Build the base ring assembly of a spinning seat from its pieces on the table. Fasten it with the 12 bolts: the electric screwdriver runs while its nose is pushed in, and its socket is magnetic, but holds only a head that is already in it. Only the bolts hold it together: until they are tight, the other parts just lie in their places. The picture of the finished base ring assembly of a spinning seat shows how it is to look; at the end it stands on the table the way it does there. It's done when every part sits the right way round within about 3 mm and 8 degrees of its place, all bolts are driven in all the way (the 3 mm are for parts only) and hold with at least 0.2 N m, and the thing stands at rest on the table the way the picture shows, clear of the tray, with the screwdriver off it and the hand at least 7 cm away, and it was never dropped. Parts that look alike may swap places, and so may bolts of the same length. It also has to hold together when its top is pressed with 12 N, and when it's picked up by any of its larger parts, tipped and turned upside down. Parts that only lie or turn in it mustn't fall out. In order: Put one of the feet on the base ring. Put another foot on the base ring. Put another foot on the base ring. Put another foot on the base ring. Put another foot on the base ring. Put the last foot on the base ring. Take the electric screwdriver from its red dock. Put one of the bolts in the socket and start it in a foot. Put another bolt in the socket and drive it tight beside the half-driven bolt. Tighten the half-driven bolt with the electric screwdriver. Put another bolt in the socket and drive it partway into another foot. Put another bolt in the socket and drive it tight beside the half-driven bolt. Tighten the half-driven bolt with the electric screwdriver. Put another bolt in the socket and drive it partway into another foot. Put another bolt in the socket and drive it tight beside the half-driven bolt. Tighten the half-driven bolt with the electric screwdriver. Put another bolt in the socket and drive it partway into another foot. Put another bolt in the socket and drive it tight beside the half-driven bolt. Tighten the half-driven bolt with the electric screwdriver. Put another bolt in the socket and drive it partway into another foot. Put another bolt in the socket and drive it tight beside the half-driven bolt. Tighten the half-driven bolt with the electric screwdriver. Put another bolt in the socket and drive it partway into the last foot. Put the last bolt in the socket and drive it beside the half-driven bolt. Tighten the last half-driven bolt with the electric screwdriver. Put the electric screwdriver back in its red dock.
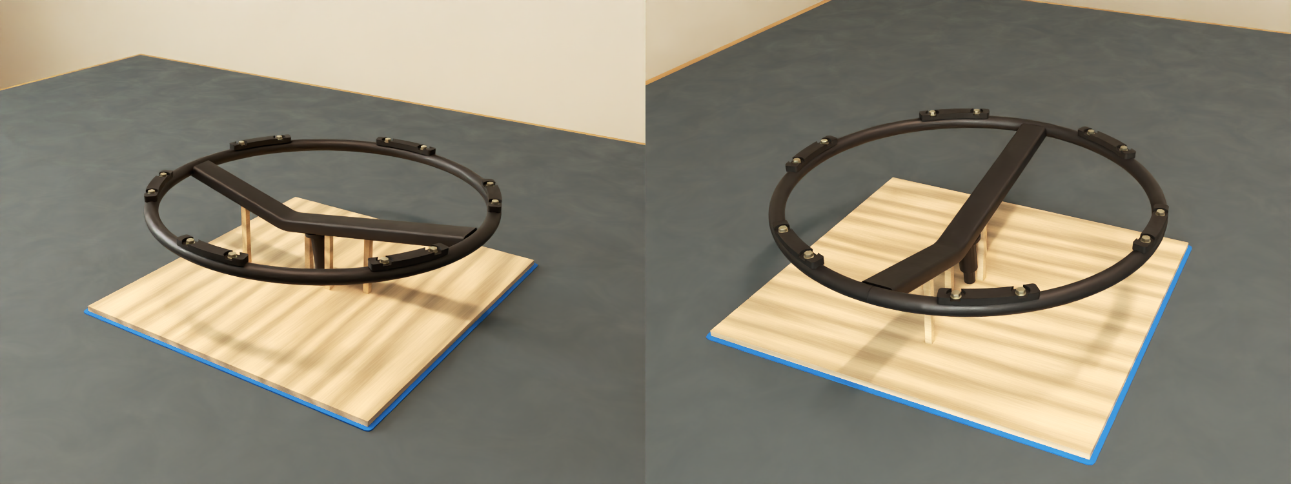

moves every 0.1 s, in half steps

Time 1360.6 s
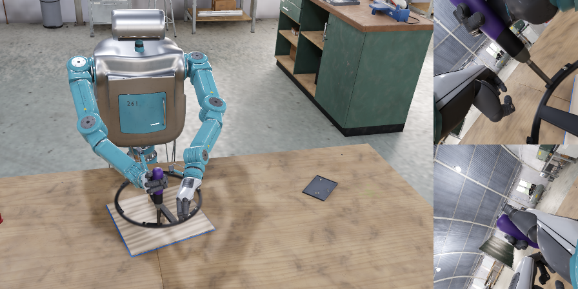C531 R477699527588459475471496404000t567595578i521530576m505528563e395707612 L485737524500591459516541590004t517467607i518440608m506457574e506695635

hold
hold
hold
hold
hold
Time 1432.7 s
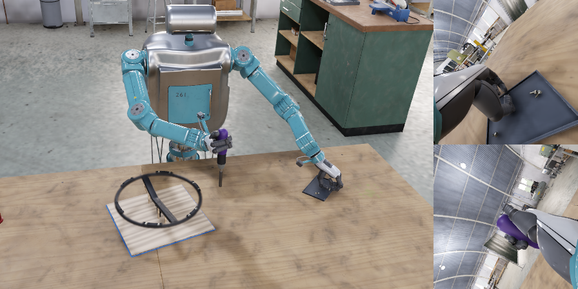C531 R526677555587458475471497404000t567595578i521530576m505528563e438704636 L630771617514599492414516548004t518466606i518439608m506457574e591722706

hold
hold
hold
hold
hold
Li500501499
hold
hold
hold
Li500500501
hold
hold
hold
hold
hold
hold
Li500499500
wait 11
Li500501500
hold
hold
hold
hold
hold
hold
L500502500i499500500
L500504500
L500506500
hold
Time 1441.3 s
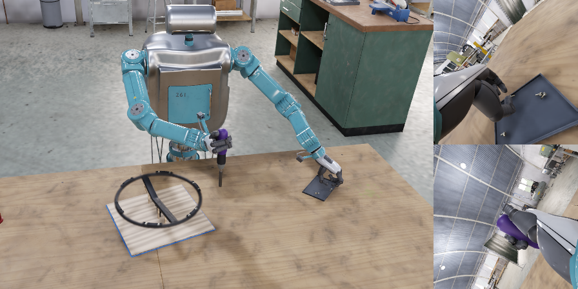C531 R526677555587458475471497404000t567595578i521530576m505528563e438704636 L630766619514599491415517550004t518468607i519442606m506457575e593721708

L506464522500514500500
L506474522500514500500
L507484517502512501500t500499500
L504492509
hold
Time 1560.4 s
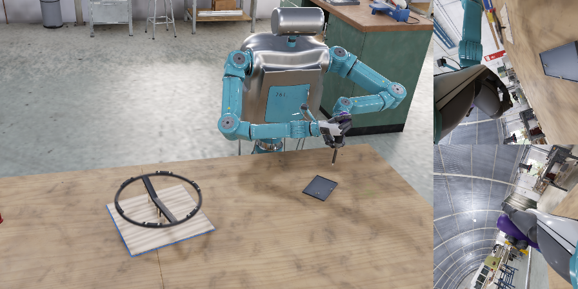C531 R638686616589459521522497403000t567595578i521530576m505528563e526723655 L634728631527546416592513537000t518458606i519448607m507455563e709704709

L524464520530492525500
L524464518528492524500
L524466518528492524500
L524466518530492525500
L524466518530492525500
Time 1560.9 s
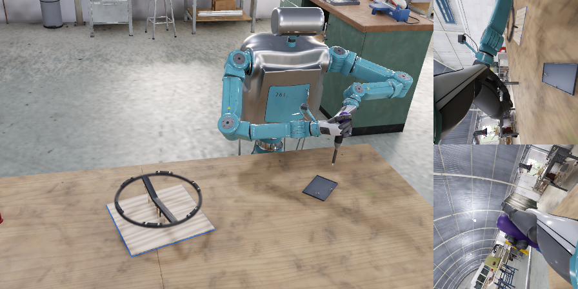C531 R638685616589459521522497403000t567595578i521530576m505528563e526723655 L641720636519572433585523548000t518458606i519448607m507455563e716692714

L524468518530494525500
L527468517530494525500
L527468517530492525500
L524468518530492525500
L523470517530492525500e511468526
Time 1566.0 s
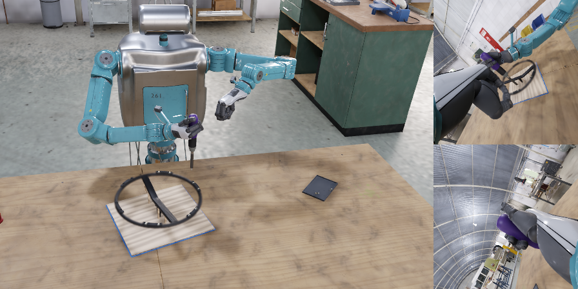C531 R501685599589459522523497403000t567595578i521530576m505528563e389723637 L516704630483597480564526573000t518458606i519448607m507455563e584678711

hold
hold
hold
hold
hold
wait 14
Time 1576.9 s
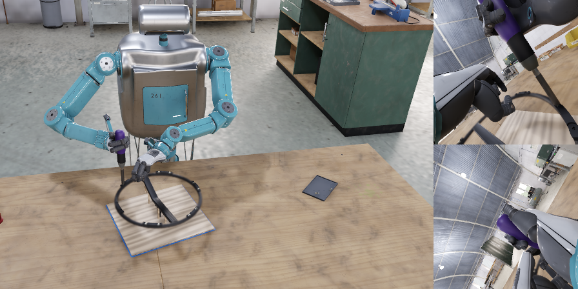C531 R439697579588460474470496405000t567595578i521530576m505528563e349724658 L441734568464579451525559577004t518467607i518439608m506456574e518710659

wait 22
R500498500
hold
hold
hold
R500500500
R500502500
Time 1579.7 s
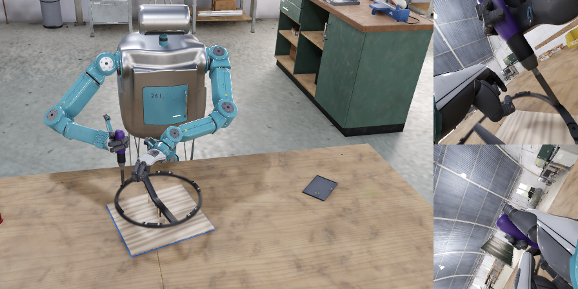C531 R439696579588460474470495405000t567595578i521530576m505528563e349724658 L441734568464579451525559577004t518467607i518439608m506456574e518710659

hold
hold
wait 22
R502500501
R504500502
R503500504
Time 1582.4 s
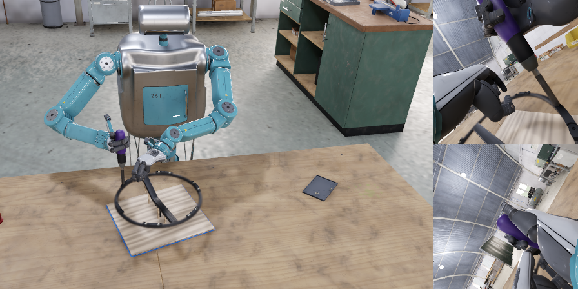C531 R439697579588460474470495405000t567595578i521530576m505528563e350724657 L441734568464579451525559577004t518467607i518439608m506456574e518710659

R503500504
hold
R503500504
R501500503
R500500500
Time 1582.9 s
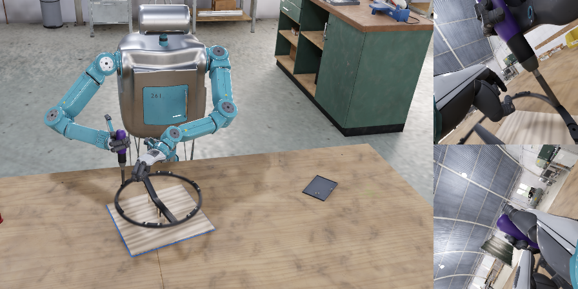C531 R440697580588460475470495405000t567595578i521530576m505528563e350725658 L441734568464579451525559577004t518467607i518439608m506456574e518710659

R499500497
R499500497
hold
hold
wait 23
R498502499501500498500
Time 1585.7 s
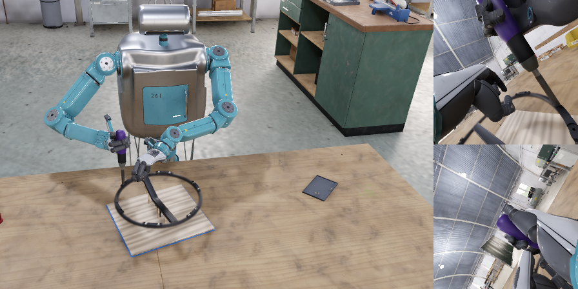C531 R440697580588460475470495405000t567595578i521530576m505528563e350725658 L441734568464579451525559577004t518467607i518439608m506456574e518710659

hold
R500504500
R500508500501500498500
R499510502
R499510502
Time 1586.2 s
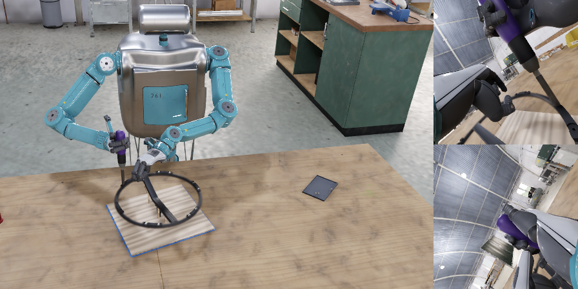C531 R439697580588460475470495405000t567595578i521530576m505528563e350725658 L441734568464579451525559577004t518467607i518439608m506456574e518710660

hold
hold
R501508498
hold
hold
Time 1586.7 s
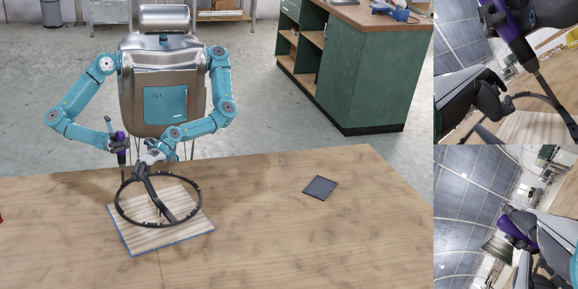C531 R439698580588460475470495405000t567595578i521530576m505528563e350725658 L441734568464579451525559577004t518467607i518439608m506456574e518710660

R500508500
hold
hold
R500508500
hold
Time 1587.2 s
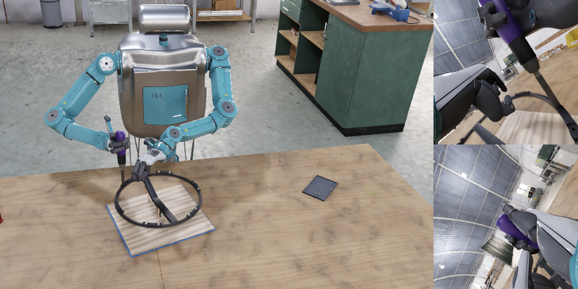C531 R439698580588460475470495405000t567595578i521530576m505528563e350725658 L441734568464579451525559577004t518467607i518439608m506456574e518710660

hold
hold
hold
hold
hold
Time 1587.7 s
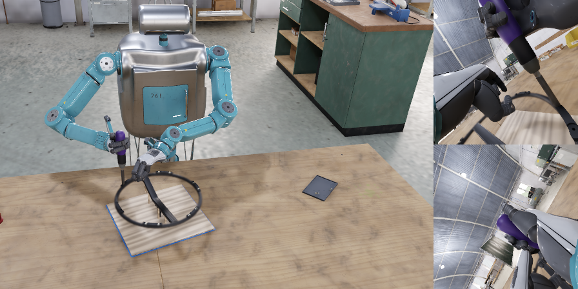C531 R439698580588460475470495405000t567595578i521530576m505528563e350725658 L441734568464579451525559577004t518467607i518439608m506456574e518710659

hold
R500504500
R500500500
R500498500
R500498500
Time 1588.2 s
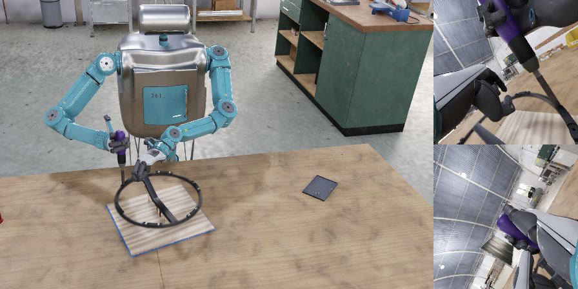C531 R439697580588460475470495405000t567595578i521530576m505528563e350725658 L441734568464579451525559577004t518467607i518439608m506456574e518710659

R500496500
R500492500502502501500
R500488500
R502486501500500500500
R502488501
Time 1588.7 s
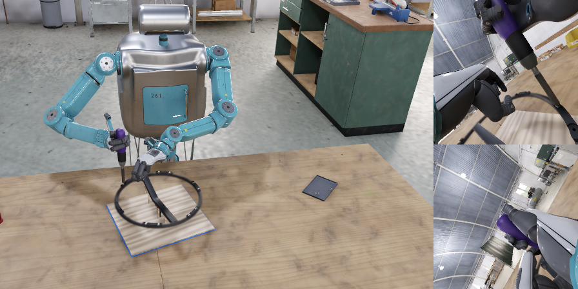C531 R439695580588460474470496405000t567595578i521530576m505528563e349724657 L441734568464579451525559577004t518467607i518439608m506456574e518710659

R500488500
R498486499
R500488500
R499488502
R499486502
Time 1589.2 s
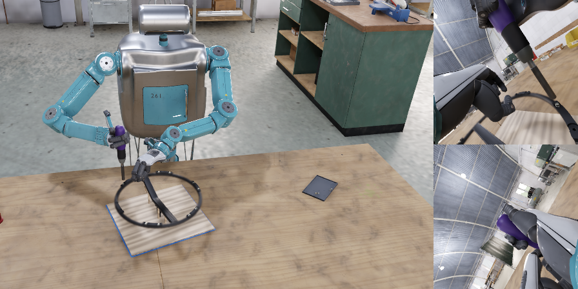C531 R439692580588460474470496405000t567595578i521530576m505528563e349723656 L441734568464579451525559577004t518467607i518439608m506456574e518710659

hold
hold
hold
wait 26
R500498500
R500490500
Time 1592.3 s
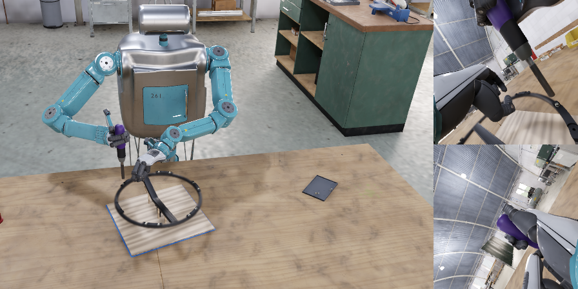C531 R439691580588460474470496405000t567595578i521530576m505528563e348722656 L441734568464579451525559577004t518467607i518439608m506456574e518710659

R500482500
R500474500
R502466501
R502466501
R500472500
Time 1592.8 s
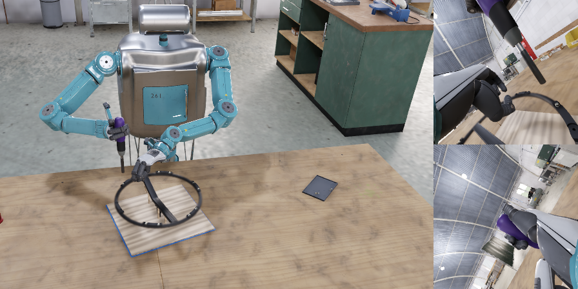C531 R439684580588460474470496405000t567595578i521530576m505528563e347718653 L441734568464579451525559577004t518467607i518439608m506456574e518710659

R499484502
hold
R500500500
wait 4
B500503500
B501510500
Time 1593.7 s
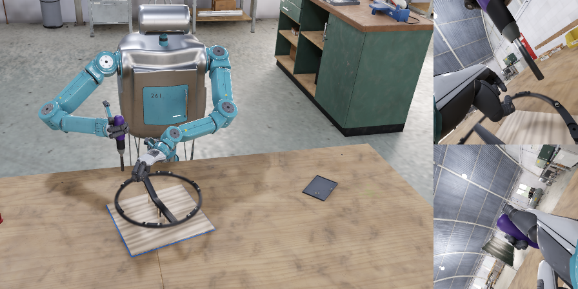C531 R439683580588460474470496405000t567595578i521530576m505528563e347717653 L441735568464579451525559577004t518467607i518439608m506456574e519710660

B503519500
B505528500
B506536500
B506543500
B507549500
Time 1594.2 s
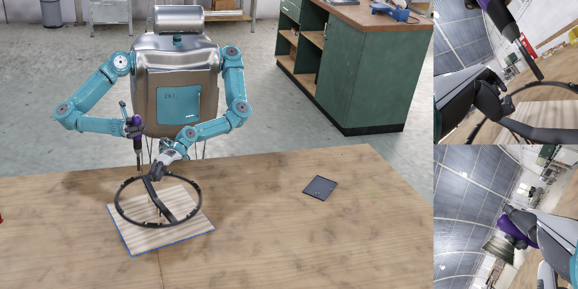C531 R456683581588460474470496405000t567595578i521530576m505528563e364717655 L458735570464579451525559577004t518467607i518439608m506456574e535710661

B508555501
B509560501
B510563500
B510565500
B510567500
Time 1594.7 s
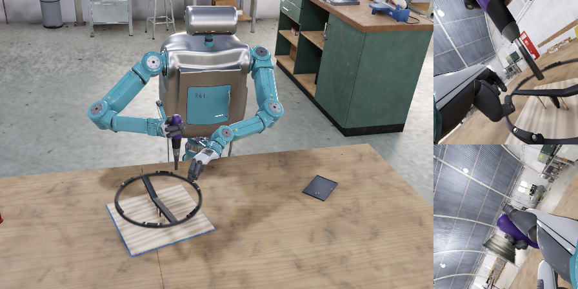C531 R491683585588460474470496405000t567595578i521530576m505528563e398717658 L492734573464579451525559577004t518467607i518439608m506456574e570710665

B510567500
B509565500
B509563501
B509559501
B508555500
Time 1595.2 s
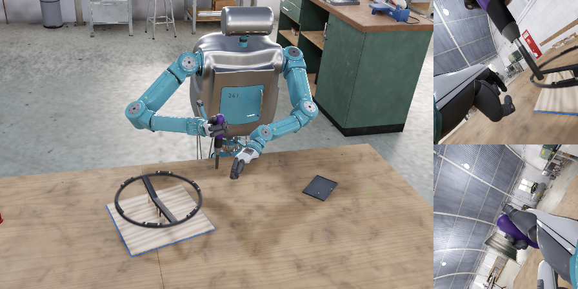C531 R527683589588460474470496405000t567595578i521530576m505528563e434717662 L529734577464579451524559577004t518467607i518439608m506456574e606710669

B507549500
B507543500
B506535500
B504527500
B502519500
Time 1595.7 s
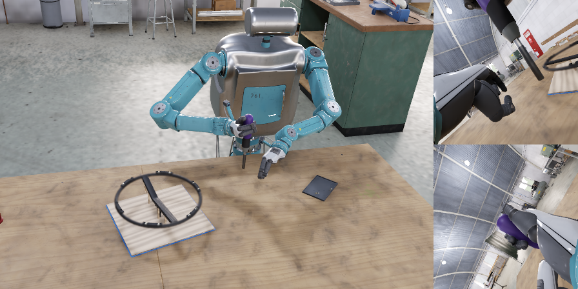C531 R550683591588460474470496405000t567595578i521530576m505528563e457717664 L552735579464579451524559577004t518467607i518439608m506456574e629710671

B501511500
hold
hold
hold
hold
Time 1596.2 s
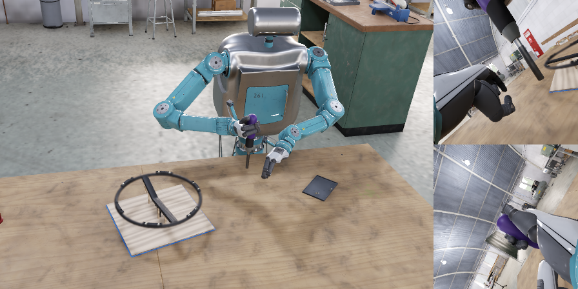C531 R552683592588460474470496405000t567595578i521530576m505528563e459717664 L554734580464579451524559577004t518467607i518439608m506456574e631710672

hold
hold
hold
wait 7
R500496500 L500498500
Le505506496
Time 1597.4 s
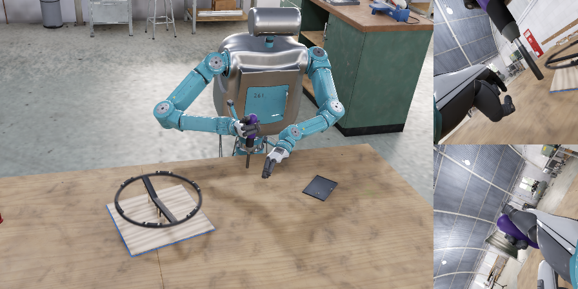C531 R552682592588460474470496405000t567595578i521530576m505528563e460717664 L554734580464579451524559577004t518467607i518439608m506456574e631710672

Le509512491
Re492510485 L500498500e514518487
Re492510482 L500496500e515518485
R499496502e490510481 Le516522484
Re491510479 Le515524481
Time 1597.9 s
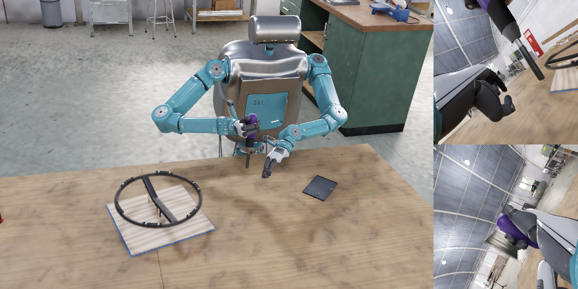C531 R552683592588460474470496405000t567595578i521530576m505528563e458719660 L554734580464579451524559577004t518467607i518439608m506456574e634715668

Re492512477 Le513526480
Re492512477 Le513524480
Re494510478 Le512524482
R502498501e494510481 L500500500e510522482
Le508518486
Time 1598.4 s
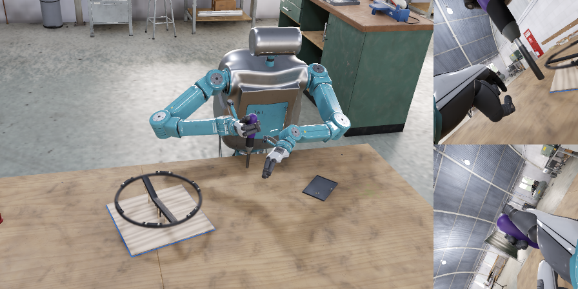C531 R552682592588460474470496405000t567595578i521530576m505528563e456723655 L554734580464579451524559577004t518467607i518439608m506456574e638721663

R500500500
R500502500 L499500502e504508493
hold
hold
R500496500
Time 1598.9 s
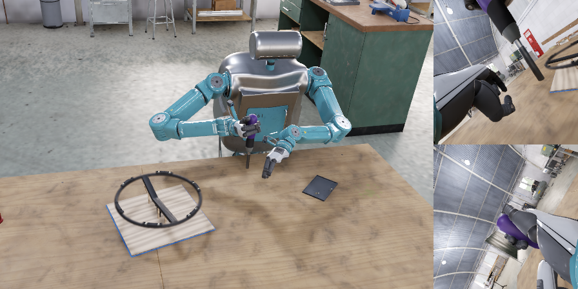C531 R552683592588460474470496405000t567595578i521530576m505528563e456725653 L554734580464579451524559577004t518467607i518439608m506456574e638723661

hold
hold
hold
hold
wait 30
L506494497501500498500
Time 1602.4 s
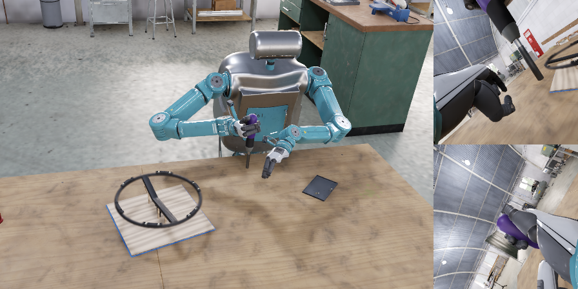C531 R552683592588460474470496405000t567595578i521530576m505528563e456725653 L554734580464579451524559577004t518467607i518439608m506456574e638723661

L515488494501498494500
L528474486502494488500
L542458477502492483500
L557444474506492476500
L567436473509492471500
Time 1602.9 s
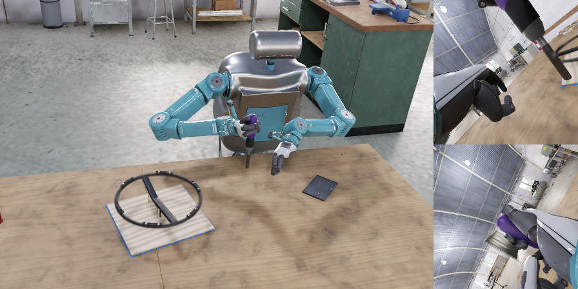C531 R552683592588460474470496405000t567595578i521530576m505528563e456725653 L563726576477585452528553580004t518467607i518439608m506456574e641713659

L571432475510494469500
L571434477513494468500
L570438483515498467500
L568444487520502468500
L567452493521504470500
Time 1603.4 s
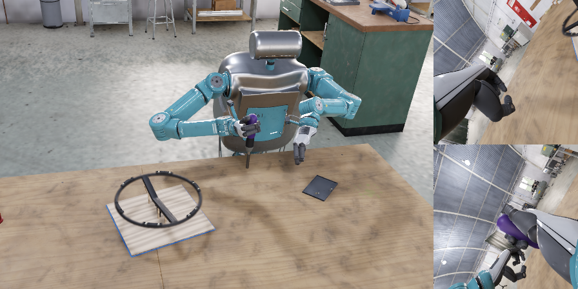C531 R552683592588460474470496405000t567595578i521530576m505528563e456725653 L584710571504593463538532587004t518467607i518439608m506456574e642692658

L566458499522508471500
L562468506523512474500
L557478513526514478500
L552488517525518479500
L549496519526522482500
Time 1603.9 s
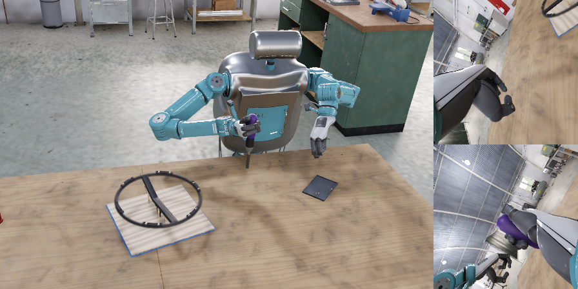C531 R552683592588460474470496405000t567595578i521530576m505528563e456725653 L600703574523596483552503585004t518467607i518439608m506456574e638682659

L545506522526524485500
L541516525525526488500
L535526528523528492500
L533532527522530494500
L529538527522530498500
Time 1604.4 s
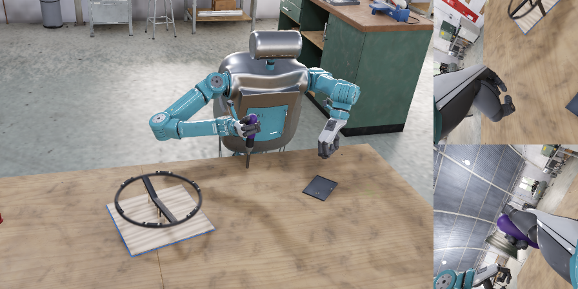C531 R552683592588460474470496405000t567595578i521530576m505528563e456725653 L611708581529596497571480568004t518467607i518439608m506456574e638681659

L525544529520532502500
L522550530517532502500
L519554528516534504500
L514558528516534509500e521530500
L510560528513534509500
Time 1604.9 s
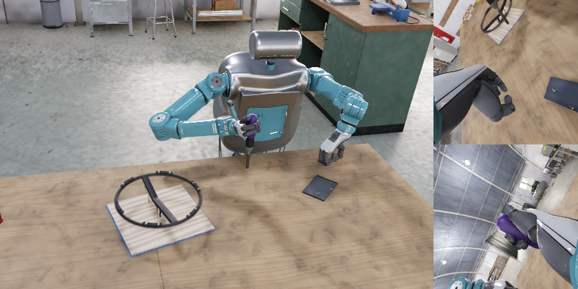C531 R552683592588460474470496405000t567595578i521530576m505528563e456725653 L616721589526596504588475539004t518467607i518439608m506456574e643689659

L510562528512534511500
L509562530510534515500
L508564527508532515500
L505564525507532517500
L500564525506532519500
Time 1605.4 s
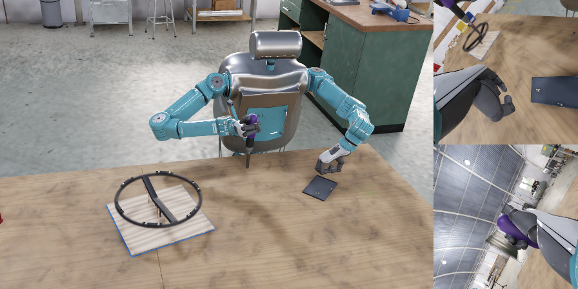C531 R552683592588460474470496405000t567595578i521530576m505528563e456725653 L618738596515599505599485508004t518467607i518439608m506456574e648701660

L497566526503532520500
L499568527500532521500
L499568527499530522500
L498560524499528522500
L497552519499524518500
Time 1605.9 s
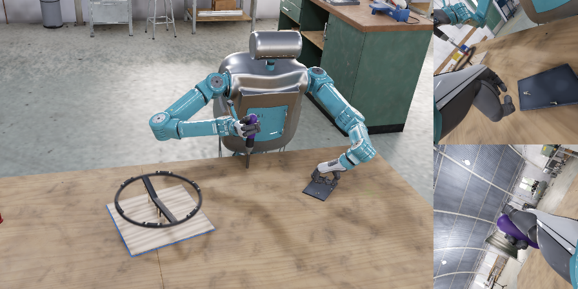C531 R552683592588460474470496405000t567595578i521530576m505528563e456725653 L617756603496600504598504479004t518467607i518439608m506456574e650713662

L498538512500518513500
L498524508500512509500
L499512506500506504500
L501504503
hold
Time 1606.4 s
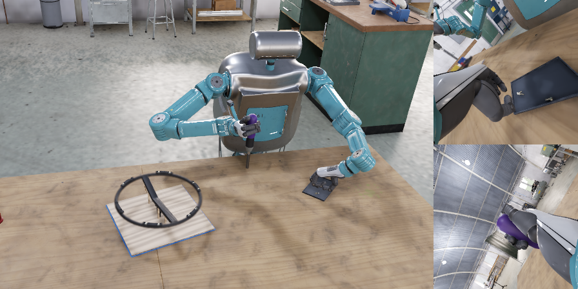C531 R552683592588460474470496405000t567595578i521530576m505528563e456725653 L616762605489599504595512470004t518467607i518439608m506456574e648716662

hold
hold
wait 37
L500506504499502502500
L499514511499506502500
L498524520500512500500
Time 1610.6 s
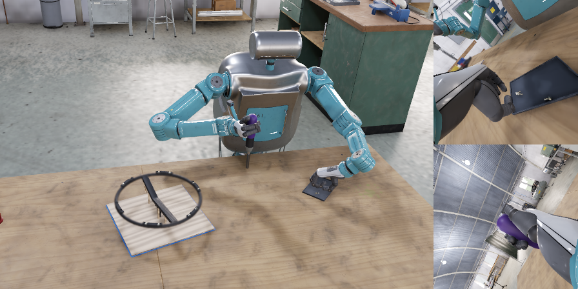C531 R552683592588460474470496405000t567595578i521530576m505528563e456725653 L616763606489599504594512468004t518467607i518439608m506456574e648717662

L498532524500518500500
L498534521500516500500e502512505
L499528515
L501520507500504500500
L499514502
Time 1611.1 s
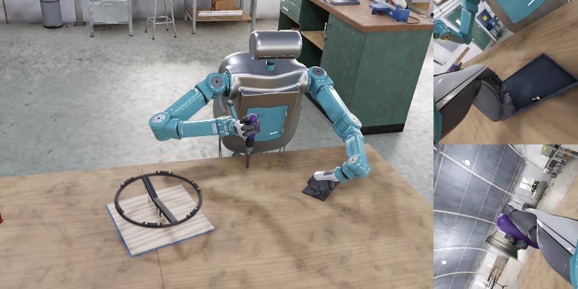C531 R552683592588460474470496405000t567595578i521530576m505528563e456725653 L616771611489599505590512458004t518467607i518439608m506456574e649721663

L498506499
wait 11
Lt500501500
Lt499501500
hold
hold
hold
hold
hold
hold
hold
Lt500502500
hold
hold
Lt500501501
hold
hold
Lt500501501
hold
hold
hold
hold
hold
hold
L500504500
Lt500501500
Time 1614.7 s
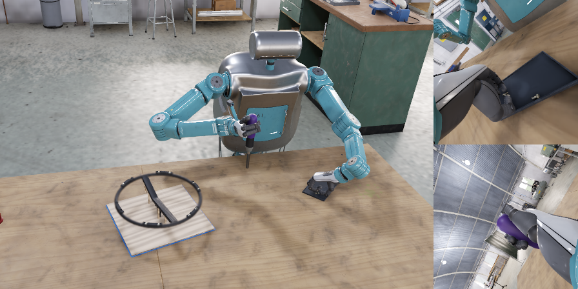C531 R552683592588460474470496405000t567595578i521530576m505528563e456725653 L615771610490599505590511458004t518467607i518439608m506456574e648721663

L502506501
Lt500499500i500501500
Lt500499499
Lt500497499i500503499m500500497
Lt501496498i501504498
L499504502m500500497
Lm500500497
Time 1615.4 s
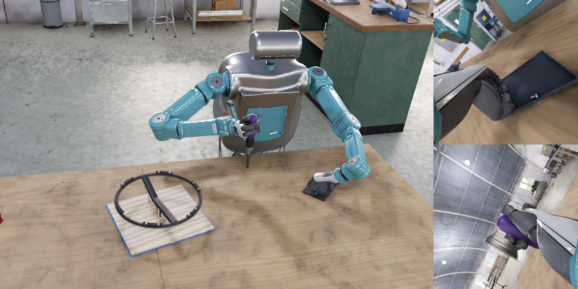C531 R552683592588460474470496405000t567595578i521530576m505528563e456725653 L616772611490599505590511458000t518462604i519443606m506456571e648721663

Lt500500501i500501500m500500497
L500500500t500499500i500501500m500500497
L500502500i500502500m500500497
L500504500t500498500m500500497
L500500500t500498500m500500497
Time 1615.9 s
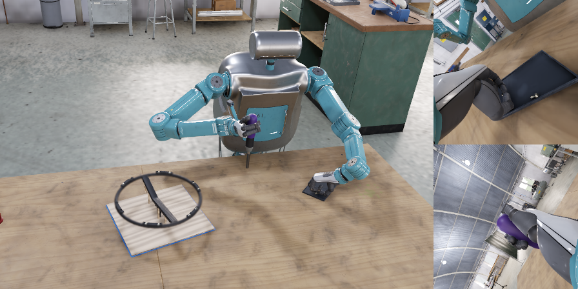C531 R552683592588460474470496405000t567595578i521530576m505528563e456725653 L615772611489599505590512458000t518461604i519446605m506456566e648721663

Li500501501m500500497
Lt500498500
Li500502500m500499498
Lt500498499
Lt500498499i500501500m500499500
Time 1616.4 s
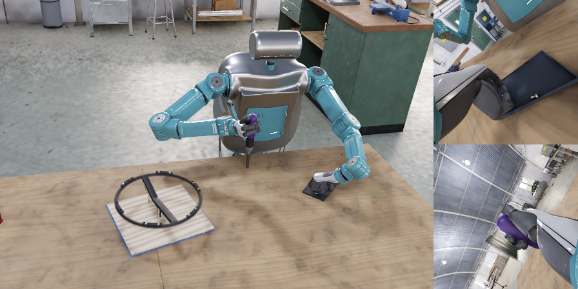C531 R552683592588460474470496405000t567595578i521530576m505528563e456725653 L615772611489599505590512458000t518460605i519446606m506455563e648721663

Li500501500m500500501
L500502500t500497499i500502500
L500504500
Lm500500499
L500506500
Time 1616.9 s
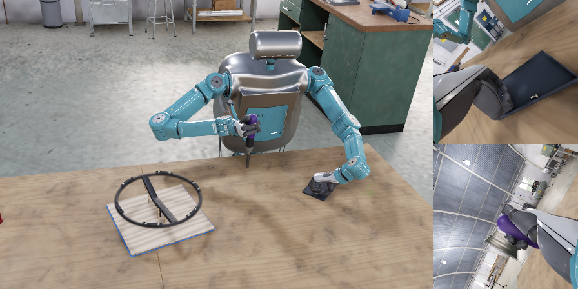C531 R552683592588460474470496405000t567595578i521530576m505528563e456725653 L615772611489599505590512458000t518460606i519446606m506456563e648721663

hold
L500508500t500496498
hold
L502506501
Lm500499500
